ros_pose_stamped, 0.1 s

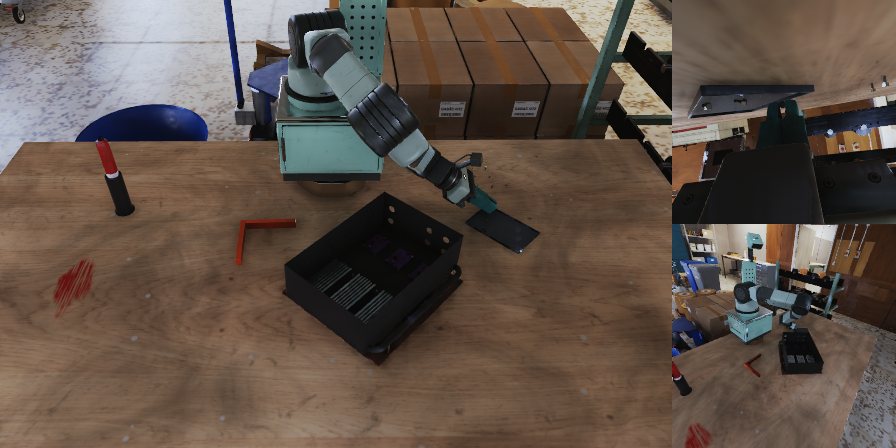R 162 387 29, 8 81 -57, -99 10 0, 5. Camera 1176 1 897, -74 1 -67, 1 100 0
pose: {position: {x: 0.1617, y: 0.3869, z: 0.0287}, orientation: {x: -0.595, y: 0.658, z: 0.309, w: 0.342}}
gripper: {position: 0.0052}

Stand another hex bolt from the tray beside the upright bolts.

pose: {position: {x: 0.1591, y: 0.3861, z: 0.0410}, orientation: {x: -0.614, y: 0.649, z: 0.308, w: 0.327}}
gripper: {position: 0.0045}
